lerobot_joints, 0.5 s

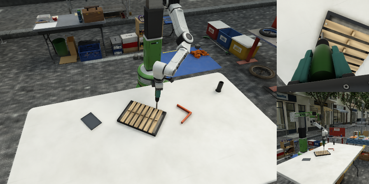R joints -4 59 72 54 -55 -85 54, 855 -270 193, 0 -1 -100, 98 -18 0, 37. Torso joints 612. Base. Camera 1681 -601 1032, -71 16 -68, 25 97 -3
{"j1.pos": -4.4, "j2.pos": 58.6, "j3.pos": 71.9, "j4.pos": 54.1, "j5.pos": -54.7, "j6.pos": -84.5, "j7.pos": 54.3, "grip.pos": 40, "t1.pos": 611.9, "forward.pos": 0.0, "left.pos": 0.0, "turn_left.pos": 0.0}

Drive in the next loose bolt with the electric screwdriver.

{"j1.pos": -4.3, "j2.pos": 58.4, "j3.pos": 72.0, "j4.pos": 53.6, "j5.pos": -54.5, "j6.pos": -84.3, "j7.pos": 54.5, "grip.pos": 0, "t1.pos": 612.0, "forward.pos": 0.0, "left.pos": 0.0, "turn_left.pos": 0.0}
